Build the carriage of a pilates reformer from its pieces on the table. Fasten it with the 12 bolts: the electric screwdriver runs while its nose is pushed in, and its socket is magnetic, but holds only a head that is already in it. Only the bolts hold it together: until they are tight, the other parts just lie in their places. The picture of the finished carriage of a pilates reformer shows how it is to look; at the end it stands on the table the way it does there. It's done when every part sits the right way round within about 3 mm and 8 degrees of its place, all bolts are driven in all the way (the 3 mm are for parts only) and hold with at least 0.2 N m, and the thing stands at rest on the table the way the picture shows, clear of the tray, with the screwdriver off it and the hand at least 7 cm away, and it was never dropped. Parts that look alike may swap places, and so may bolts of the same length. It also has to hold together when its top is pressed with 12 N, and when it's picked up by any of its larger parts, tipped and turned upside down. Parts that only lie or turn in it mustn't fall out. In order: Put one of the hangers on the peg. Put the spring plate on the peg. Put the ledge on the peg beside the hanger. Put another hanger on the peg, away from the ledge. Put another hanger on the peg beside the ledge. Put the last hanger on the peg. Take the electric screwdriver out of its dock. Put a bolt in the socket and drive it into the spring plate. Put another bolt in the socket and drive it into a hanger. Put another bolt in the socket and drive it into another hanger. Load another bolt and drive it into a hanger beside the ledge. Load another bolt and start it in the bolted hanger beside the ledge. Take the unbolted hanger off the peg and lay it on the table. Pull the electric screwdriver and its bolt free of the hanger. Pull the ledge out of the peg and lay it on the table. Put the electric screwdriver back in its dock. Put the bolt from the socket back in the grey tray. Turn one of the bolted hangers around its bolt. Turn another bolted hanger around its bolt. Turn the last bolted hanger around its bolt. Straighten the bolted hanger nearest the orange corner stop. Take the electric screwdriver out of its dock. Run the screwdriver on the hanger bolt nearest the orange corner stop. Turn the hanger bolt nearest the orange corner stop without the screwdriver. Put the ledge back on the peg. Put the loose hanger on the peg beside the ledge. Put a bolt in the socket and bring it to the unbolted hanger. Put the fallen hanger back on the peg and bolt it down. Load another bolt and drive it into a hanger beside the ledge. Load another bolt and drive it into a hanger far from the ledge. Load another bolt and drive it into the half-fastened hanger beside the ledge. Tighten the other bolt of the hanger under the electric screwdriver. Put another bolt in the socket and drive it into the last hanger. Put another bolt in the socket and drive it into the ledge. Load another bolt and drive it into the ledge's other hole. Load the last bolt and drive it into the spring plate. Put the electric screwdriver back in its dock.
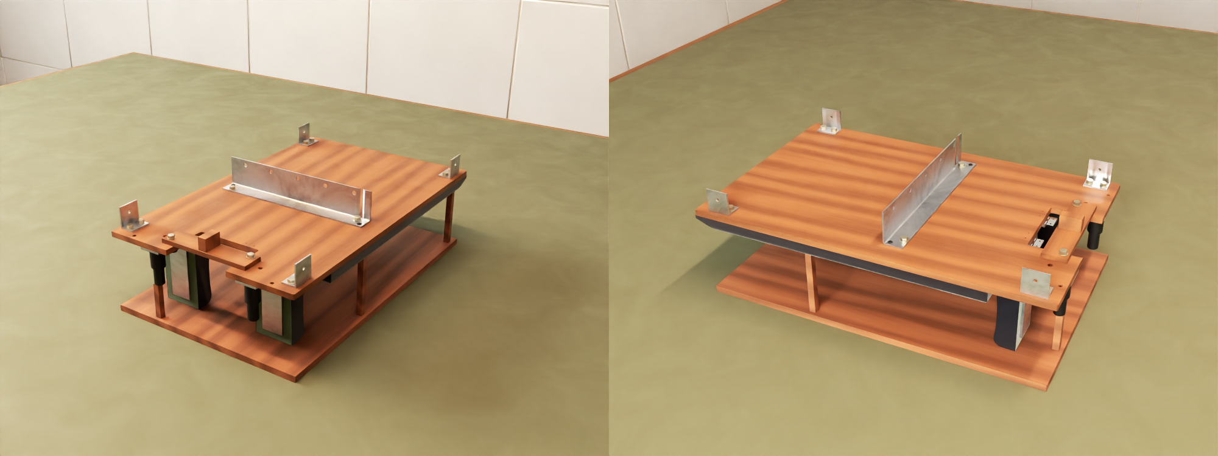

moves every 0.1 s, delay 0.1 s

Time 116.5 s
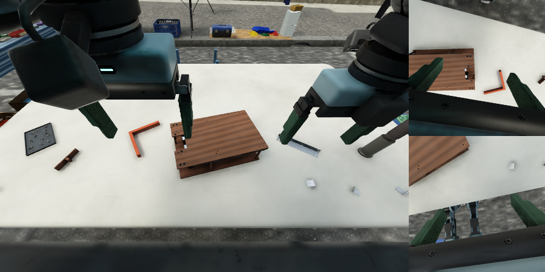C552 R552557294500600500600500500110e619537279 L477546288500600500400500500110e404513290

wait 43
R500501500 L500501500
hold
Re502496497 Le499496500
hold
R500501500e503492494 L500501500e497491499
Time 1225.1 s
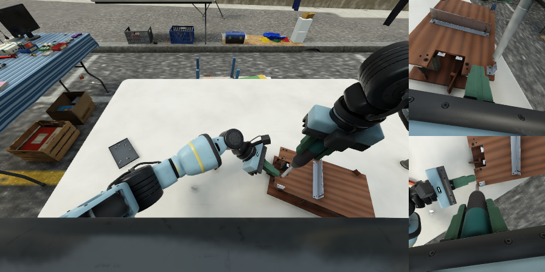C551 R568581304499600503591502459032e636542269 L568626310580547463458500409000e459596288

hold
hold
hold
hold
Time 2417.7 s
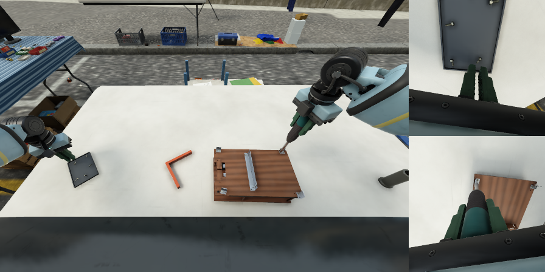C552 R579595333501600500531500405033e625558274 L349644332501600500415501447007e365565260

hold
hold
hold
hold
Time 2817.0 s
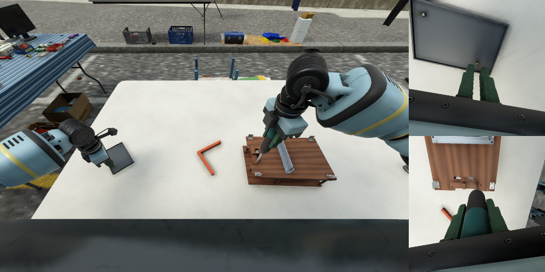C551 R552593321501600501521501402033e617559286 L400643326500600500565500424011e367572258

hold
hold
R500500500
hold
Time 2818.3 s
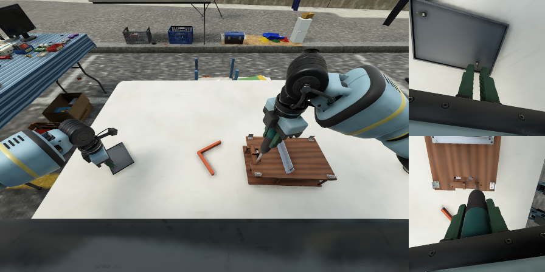C551 R552593321501600501521500402033e617559286 L400643327500600500565500424011e367572258

hold
Re503491500
R500501499
R500506499500501501500e503495499
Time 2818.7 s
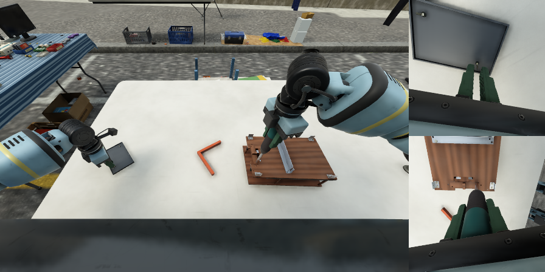C551 R552593321501600501521501402033e618556286 L400643326500600500565500424011e367572258

R499507500
R499501500
R499495500
hold
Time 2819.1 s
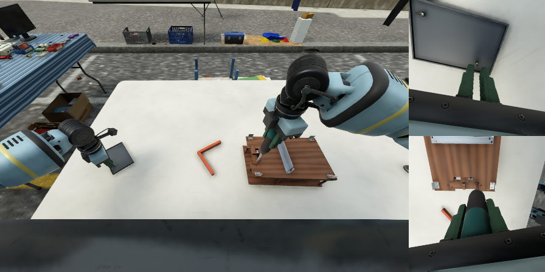C551 R552593321501600501521501402033e618554286 L400642326500600500565500424011e367572258

hold
hold
hold
hold
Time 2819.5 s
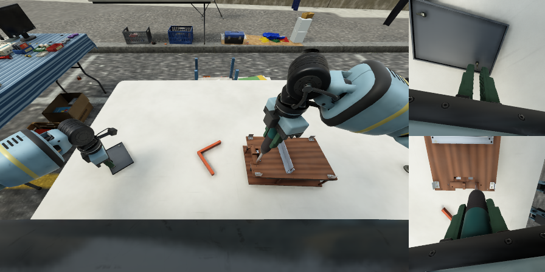C551 R552593321501600501521501402033e618554286 L400642326500600500565500424011e367572258

hold
hold
hold
R500499500499501501500
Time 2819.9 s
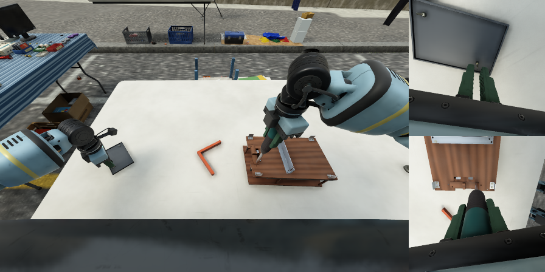C551 R552592321501600501521501402033e618554286 L400642326500600500565500424011e367572258

R501501500
R501506500
R500507500500500500500
R500501500
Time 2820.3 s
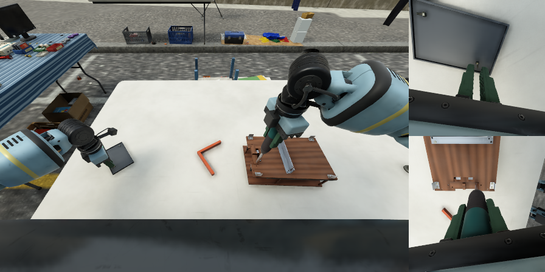C551 R553593321500600501520500402033e618555286 L400642326500600500565500424011e367572258

R500496500
R500497500
R500498500500501500500
hold
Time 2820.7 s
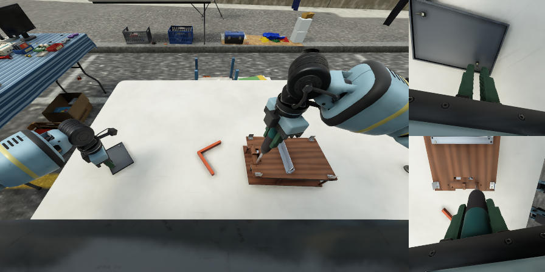C551 R552593321501600500519500402033e618554286 L400642326500600500565500424011e367572258

hold
hold
hold
hold
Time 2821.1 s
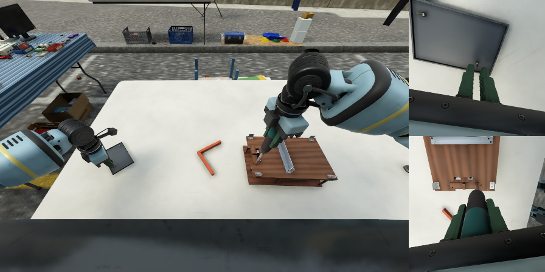C551 R552593321501600500519500402033e618554286 L400642326500600500565500424011e367572258

hold
hold
R500500499
R500505499
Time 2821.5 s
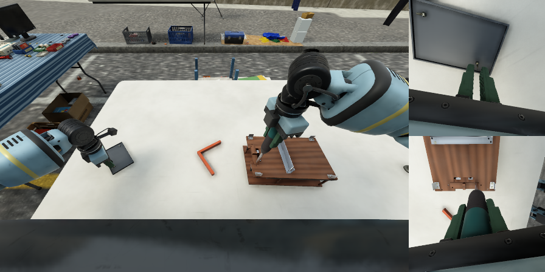C551 R552593321501600501519500402033e618554286 L400642326500600500565500424011e367572258

R501508500e501500497
R501503500
R500496500499501500500
hold
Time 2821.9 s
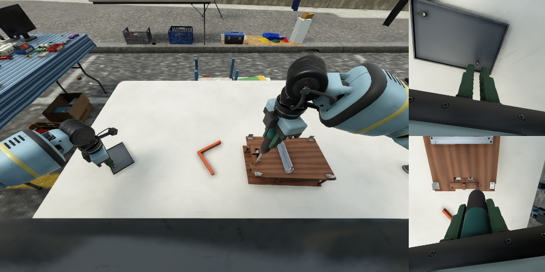C552 R553596320500600501519500402033e619556284 L400645325500600500565500424011e368574256

R500498499
hold
hold
hold
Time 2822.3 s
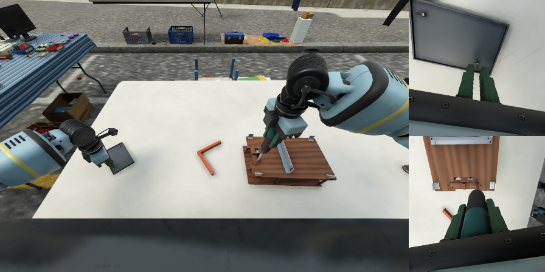C552 R553595319501600501518501402033e619556283 L400645324500600500565500424011e368574256

hold
hold
hold
R500499500
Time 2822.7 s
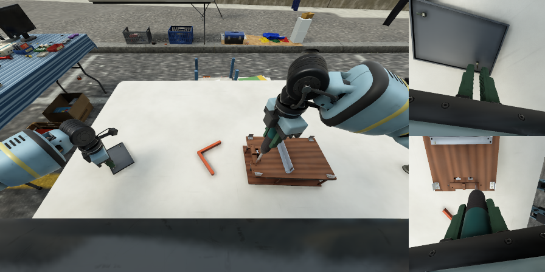C552 R553595319501600501518500402033e619556283 L400645324500600500565500424011e368574256

R499500500
R499504500
R500508500
R500503500
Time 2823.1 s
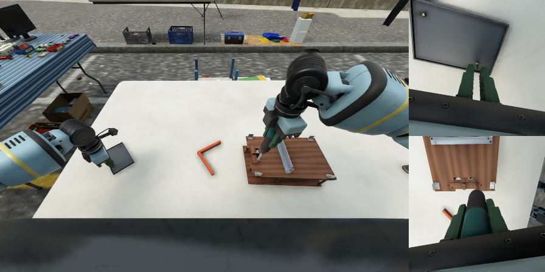C552 R553596320501600500518500402033e618557284 L400645324500600500565500424011e368574256

R501497500500501501500
R500497500
R500498500500501500500
hold
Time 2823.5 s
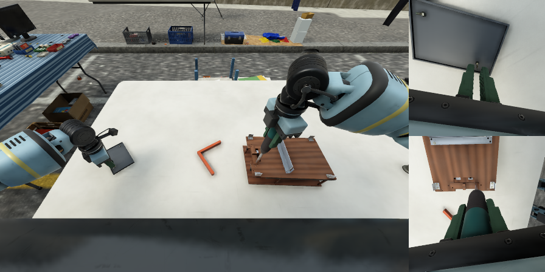C552 R553595320501600500517500401033e619557284 L400645324500600500565500424011e368574256

hold
hold
hold
hold
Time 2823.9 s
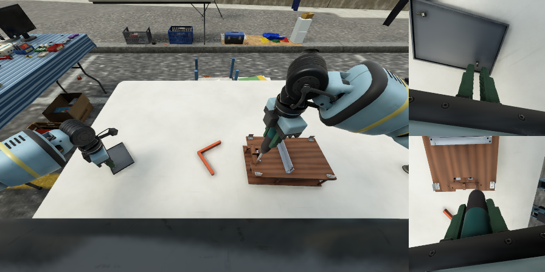C552 R553595320501600500517500401033e619556284 L400645324500600500565500424011e368574256

hold
hold
hold
hold
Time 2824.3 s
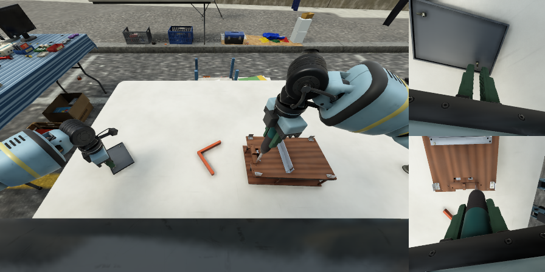C552 R553595320501600500517500401033e619556284 L400645324500600500565500424011e368574256

hold
hold
hold
hold
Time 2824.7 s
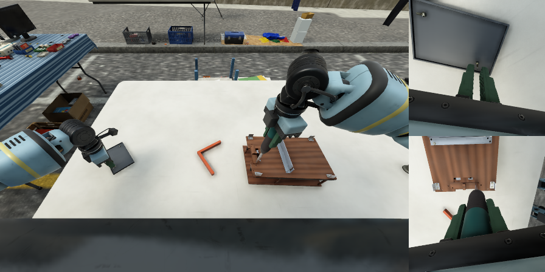C552 R553595320501600500517500401033e619556284 L400645324500600500565500424011e368574256

hold
hold
hold
hold
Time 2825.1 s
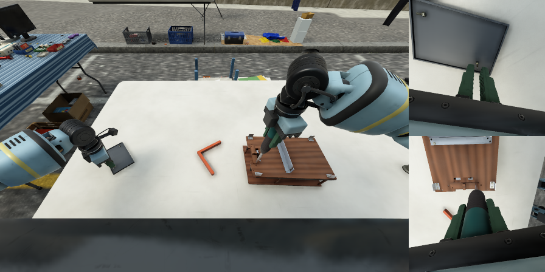C552 R553595320501600500517500401033e619556284 L400645324500600500565500424011e368574256

hold
hold
hold
hold
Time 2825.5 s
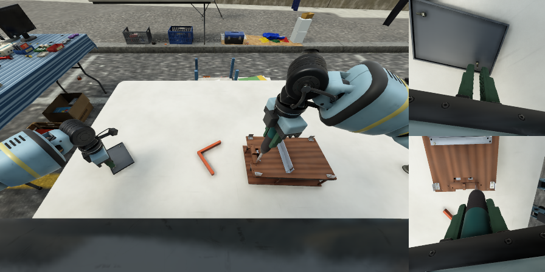C552 R553595320501600500517500401033e619556284 L400645324500600500565500424011e368574256

hold
hold
hold
hold
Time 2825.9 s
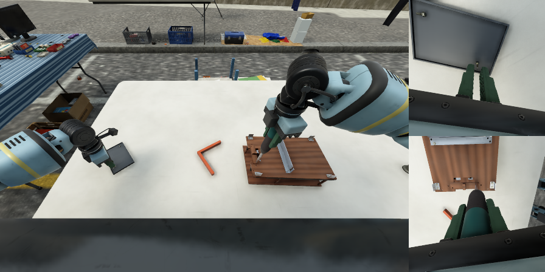C552 R553595320501600500517500401033e619556284 L400645324500600500565500424011e368574256

hold
hold
hold
hold
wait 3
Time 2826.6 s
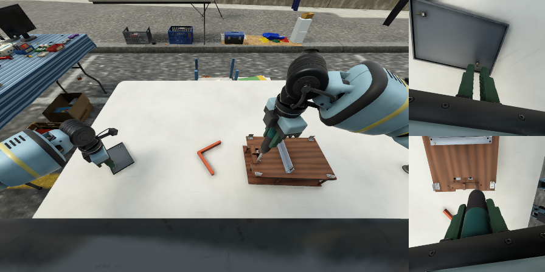C552 R553595320501600500517500401033e619556284 L400645324500600500565500424011e368574256

hold
hold
hold
hold
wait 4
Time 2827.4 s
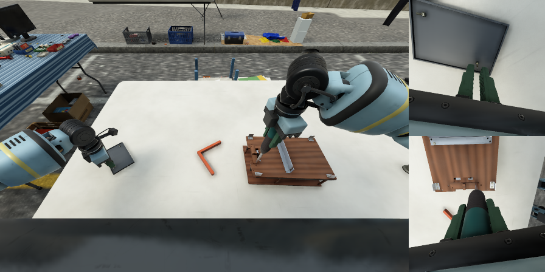C552 R553595320501600500517500401033e619556284 L400645324500600500565500424011e368574256

hold
hold
hold
hold
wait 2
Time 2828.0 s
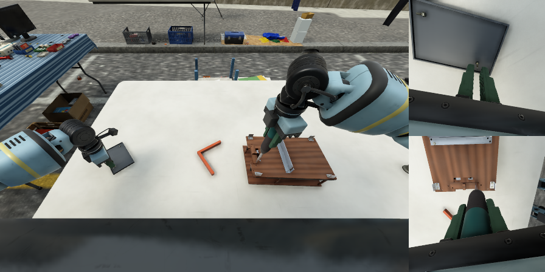C552 R553595320501600500517500401033e619556284 L400645324500600500565500424011e368574256

hold
hold
R499501500
R499506500
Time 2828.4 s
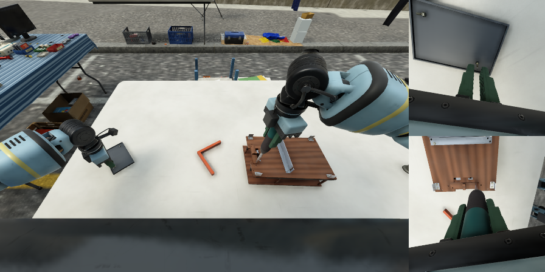C552 R553595320501600500517500401033e618556284 L400645324500600500565500424011e368574256

hold
R500500500
R500496500500501501500
hold
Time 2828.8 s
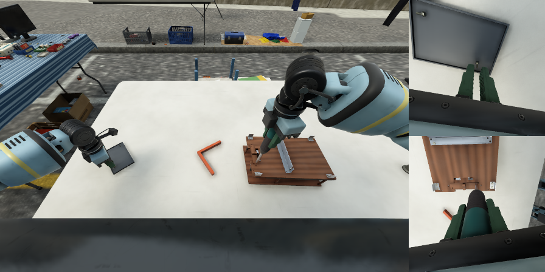C552 R553596320501600500517500401033e618557284 L400645324500600500565500424011e368574256

hold
hold
hold
hold
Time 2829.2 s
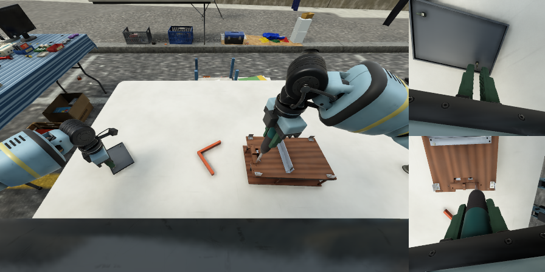C552 R553595320501600500516500401033e618557284 L400645324500600500565500424011e368574256

hold
hold
hold
hold
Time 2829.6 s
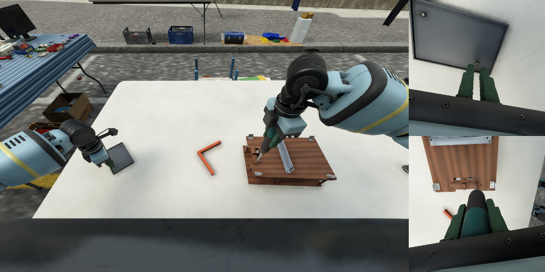C552 R553595320501600500516500401033e618557284 L400645324500600500565500424011e368574256

hold
hold
R500499499
R501502499
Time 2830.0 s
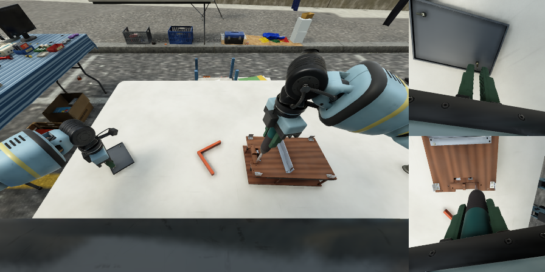C552 R553595320501600500516500401033e618557284 L400645324500600500565500424011e368574256

R501507500
R500506500
R500500500499501500500
R500496500
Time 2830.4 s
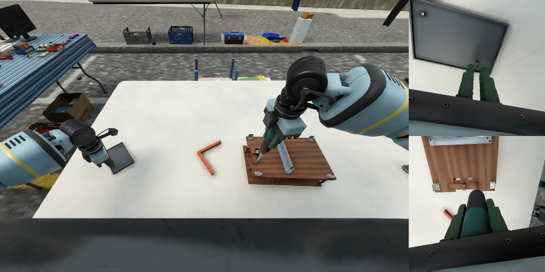C552 R553596320501600501516500401033e619557284 L400645324500600500565500424011e368574256

hold
hold
hold
R500499499500500500500
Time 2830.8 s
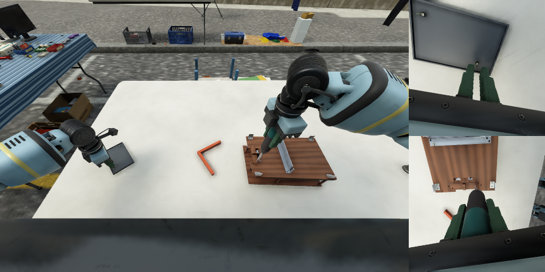C552 R553595320500600500515500401033e619557283 L400645324500600500565500424011e368574256

hold
hold
hold
hold
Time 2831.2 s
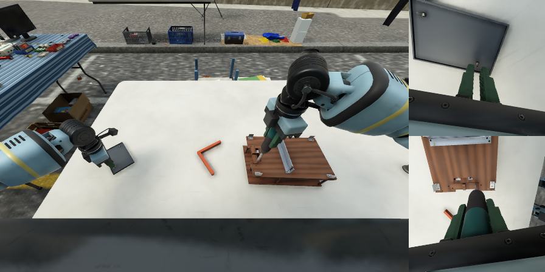C552 R553595320500600501515501401033e619557283 L400645324500600500565500424011e368574256

hold
R500502500
R500507500
R500507500500501500500
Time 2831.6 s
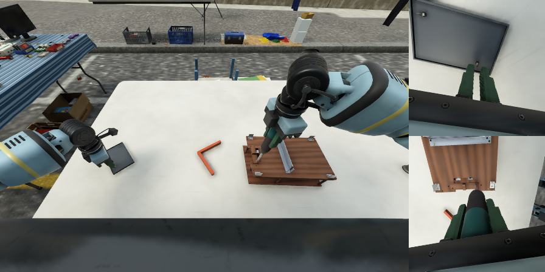C552 R553596320501600501515501401033e619557283 L400645324500600500565500424011e368574256

R500500500
R500496500
hold
R499498500
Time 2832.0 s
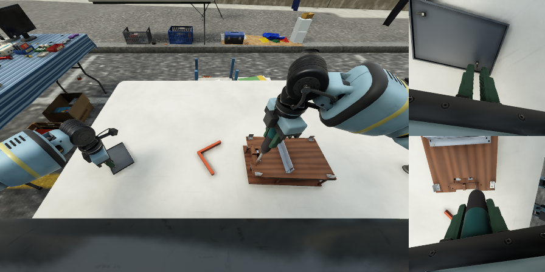C552 R553596320501600501514501401033e619557283 L400645324500600500565500424011e368574256

hold
hold
R500499500
hold
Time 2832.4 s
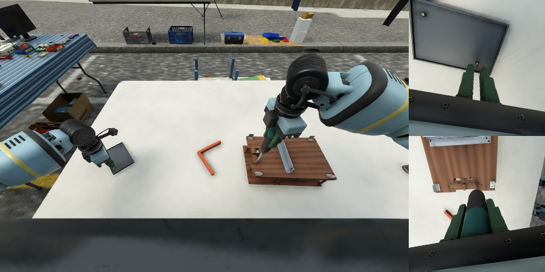C552 R553595320501600501514500401033e619557284 L400645324500600500565500424011e368574256

hold
hold
hold
R501501500
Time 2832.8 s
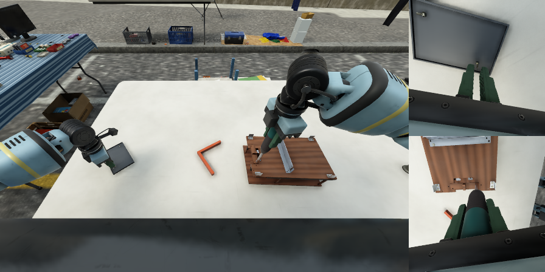C552 R553595320501600501514501401033e619557284 L400645324500600500565500424011e368574256

R501506500499501501500
R500507500
R500501499
R500497499500500500500
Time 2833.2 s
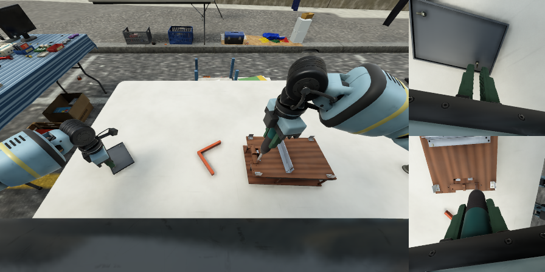C552 R553596320500600500514500401033e619557283 L400645324500600500565500424011e368574256

R500498500
hold
hold
hold
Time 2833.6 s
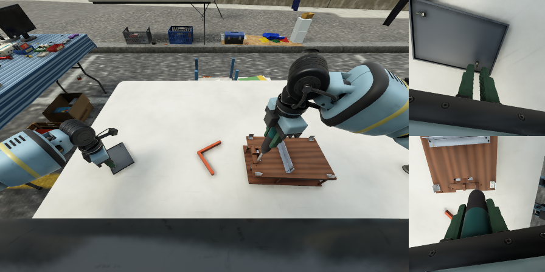C552 R553595320500600500513500401033e619557283 L400645324500600500565500424011e368574256

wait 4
R500499500500501500500
R500501500
R500505500
R500507500
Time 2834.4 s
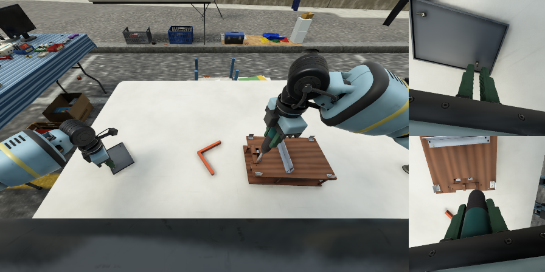C552 R553596320500600500513500401033e619557283 L400645324500600500565500424011e368574256

R500502500
R500496500
hold
R500498500
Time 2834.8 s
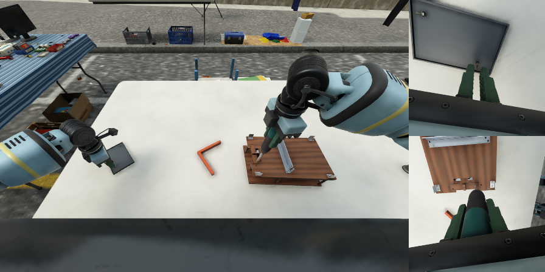C552 R553596320500600500513500401033e619557283 L400645324500600500565500424011e368574256

R500498500500501500500
hold
hold
hold
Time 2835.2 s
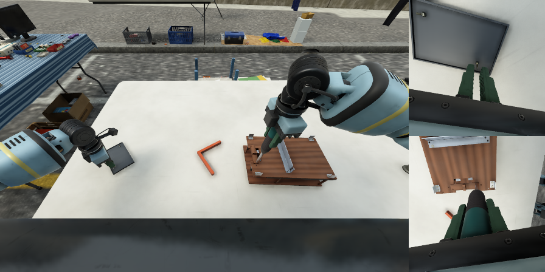C552 R553595320500600500512500401033e619557283 L400645324500600500565500424011e368574256

hold
hold
hold
hold
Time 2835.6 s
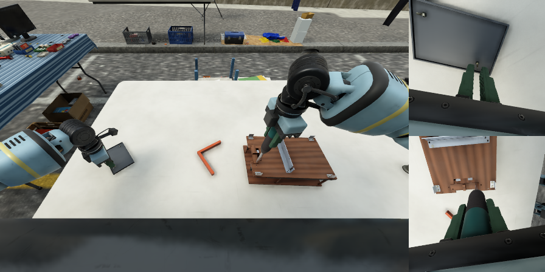C552 R553595320500600500512500401033e619557283 L400645324500600500565500424011e368574256

hold
hold
hold
hold
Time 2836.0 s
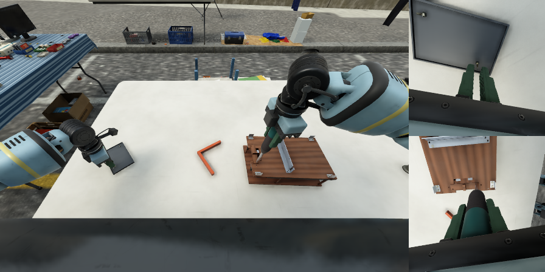C552 R553595320500600500512500401033e619557283 L400645324500600500565500424011e368574256

hold
hold
hold
hold
